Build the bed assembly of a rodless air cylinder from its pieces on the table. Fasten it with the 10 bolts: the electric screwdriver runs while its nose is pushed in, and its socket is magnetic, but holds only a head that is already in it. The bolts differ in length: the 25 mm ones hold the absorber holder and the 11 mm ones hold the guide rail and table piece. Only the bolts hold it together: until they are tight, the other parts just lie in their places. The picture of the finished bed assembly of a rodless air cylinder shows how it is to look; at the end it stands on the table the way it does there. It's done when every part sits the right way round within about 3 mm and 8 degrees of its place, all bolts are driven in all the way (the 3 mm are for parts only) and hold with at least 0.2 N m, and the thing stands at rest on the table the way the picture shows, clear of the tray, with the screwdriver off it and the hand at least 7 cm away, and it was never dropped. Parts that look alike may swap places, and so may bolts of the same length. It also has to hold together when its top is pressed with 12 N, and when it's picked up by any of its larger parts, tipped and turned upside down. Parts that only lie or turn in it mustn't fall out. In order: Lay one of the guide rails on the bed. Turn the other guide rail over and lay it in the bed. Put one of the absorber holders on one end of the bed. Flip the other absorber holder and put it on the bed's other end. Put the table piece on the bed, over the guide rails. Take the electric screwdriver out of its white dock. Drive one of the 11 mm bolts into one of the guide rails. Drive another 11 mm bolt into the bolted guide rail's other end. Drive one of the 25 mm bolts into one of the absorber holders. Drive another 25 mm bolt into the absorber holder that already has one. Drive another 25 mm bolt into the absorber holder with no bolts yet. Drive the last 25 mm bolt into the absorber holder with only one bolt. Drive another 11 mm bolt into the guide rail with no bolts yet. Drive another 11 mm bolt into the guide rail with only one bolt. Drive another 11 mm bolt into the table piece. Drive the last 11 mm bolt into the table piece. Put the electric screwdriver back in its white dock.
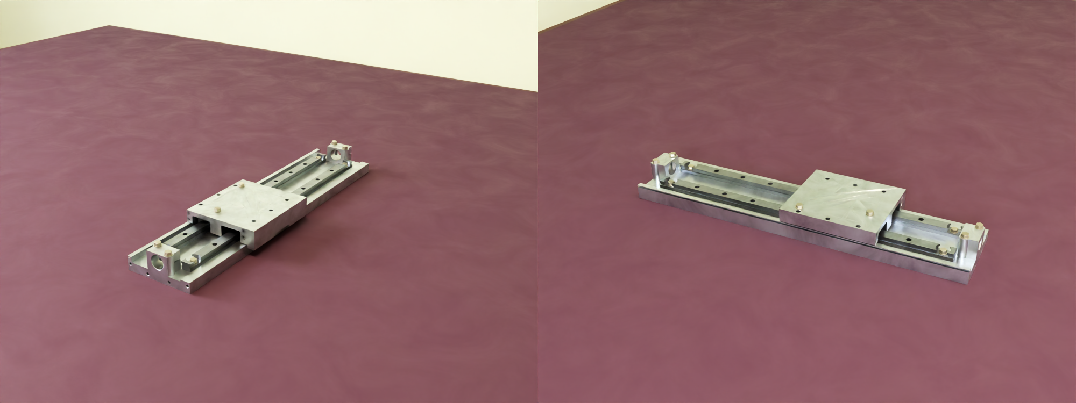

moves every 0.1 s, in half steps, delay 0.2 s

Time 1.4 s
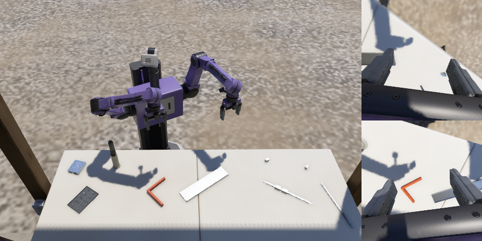C544 R458798545501600499591500541094e381772559 L564806571501600501591499543094e521755643

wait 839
L500506503500504500460e493498499
L499520510500512500460e467498490
L496542518500524500461e431498473
L496568530500538500500e405502462
L494586540500550500500e402508459
L497600548500560500500e415510466
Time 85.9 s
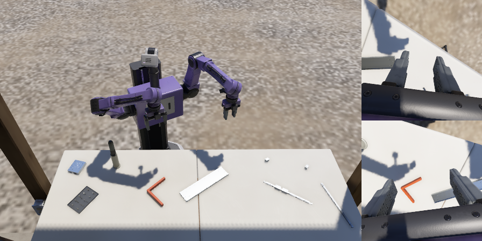C544 R458798545501600499591500541094e381772559 L564812573501600501595499533044e513755640

L497608551500564500500e435512475
L497612554500568500500e455508483
L497614554500568500500e475506492
L497616554500568500500
L497616554501566499500
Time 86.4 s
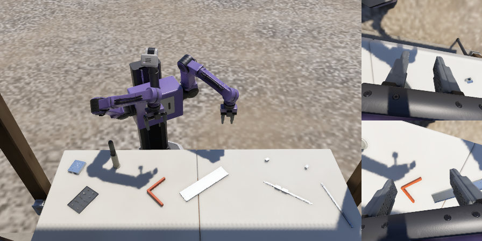C544 R458798545501600499591500541094e381772559 L563833583500600500599500490044e501756635

L494610551500564500500e521496507
L494596545500558500500
L496574535499546499500
L497552525499532499500
L499528513500518497500
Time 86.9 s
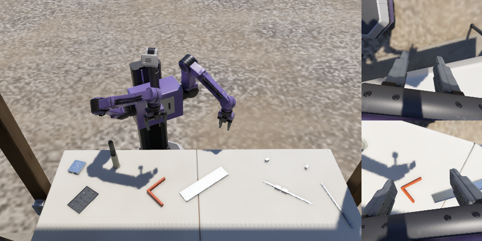C544 R458798545501600499591500541094e381772559 L562854593500600500586500450044e505756636

L499512507
hold
hold
hold
hold
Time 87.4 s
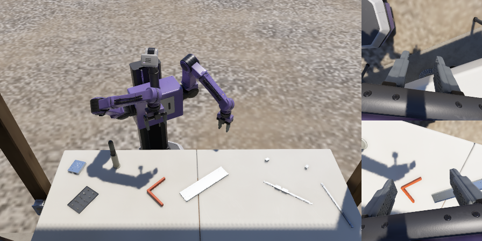C544 R458798545501600499591500541094e381772559 L562858595501600500582499443044e506756637

R500498500 L500498500
R500490500e500488500 L500488500e501490499
R500474500e500474500 L500474500e501474499
R500454500e500454500 L500454500e503454497
R499438501e499438499 L500440500e503438497
R499426501e499426499 L500426500e503426497
R500420500e499418499 L500418500e503416497
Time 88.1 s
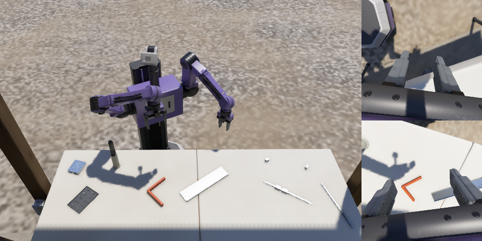C544 R458792545501600499591500541094e381766560 L562852595501600500582499443044e506750637

R500416500e499412496 L500416500e503410494
R500420500e499412493 L500420500e503408492
R500426500e497418489 L500428500e506410489
R499440499e497428486 L500442500e507418484
R499458499e497444483 L499458501e507432484
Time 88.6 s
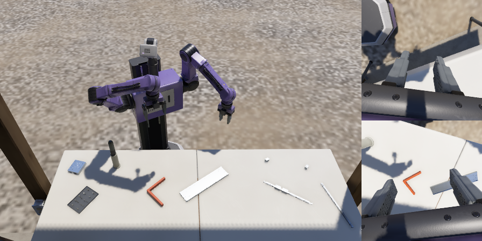C544 R458776546502600498591499540094e381752561 L562836595501600500582499443044e505737638

L499478501e506452483
L500492500500500500500
hold
L500500500
hold
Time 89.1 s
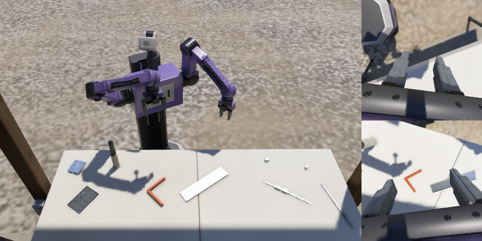C544 R458771545501600499591500541094e381745559 L562831595501600500582499443044e506728636

hold
R500498500
B500500501
R503498500e504494507 L501498504 B500500506
R511500503500498500500e510484516 L504500513500498500500 B500500516
R523498503500496497500e518496501 L511500528500494500500 B500500527
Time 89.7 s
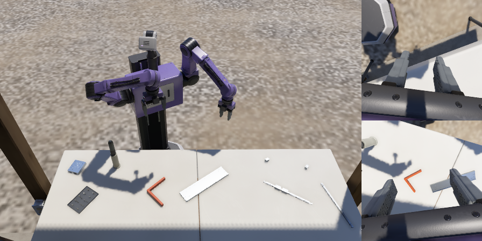C544 R458771545501600499591500542094e381745559 L562831595501600500582499443044e506728636

R535494504500494497500e525504489 L518500541499490501500e499498507 B500500538
R540492500500494494500e534534458 L521500549499488501500 B500500547
R535486493500502486500e510428595 L520500551500488500500e490500499 B500500556
R533484490501504484500e497414613 L514500551500488500500e489502494 B500500564
R528480491501508482500e486402633 L510500549500490500500 B500500571
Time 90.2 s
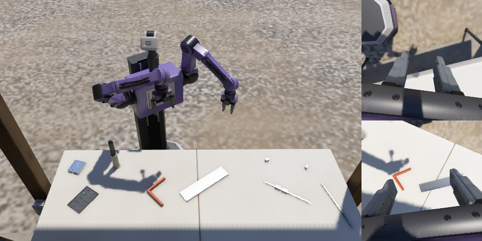C544 R475770548503600499584498555094e399746550 L570831615501600500591499458044e507728647

R525472483496510479500 L504498549500490500500 B500500577
R523484486493506487500 L501498541500492500500e494502497 B500500581
R523516523504486510500e575598382 L501500530501492499500 B500500584
R520518531506484514500 L500500523 B500500587
R514516534 L500502520500494500500 B500500588
